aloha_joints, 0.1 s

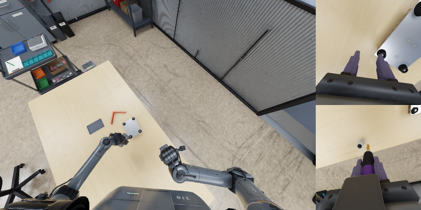R joints 8 28 -83 127 50 -105 -90, 177 -52 308, 0 0 -100, 83 56 0, 29. L joints -19 27 -16 90 -36 -57 -63, 240 279 91, 0 0 -100, 87 -50 0, 44. Torso joints 707. Base. Camera 216 3 1054, 36 2 -93, 7 -100 0
[-0.332, 0.473, -0.288, 1.572, -0.635, -1.003, -1.095, 0.47, 0.140, 0.488, -1.449, 2.211, 0.873, -1.828, -1.569, 0.31, 0.707, 0.000, 0.000, 0.000]

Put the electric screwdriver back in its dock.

[-0.330, 0.474, -0.283, 1.571, -0.640, -1.002, -1.095, 0.47, 0.143, 0.483, -1.449, 2.209, 0.871, -1.832, -1.568, 0.00, 0.708, -0.021, -0.023, -0.043]
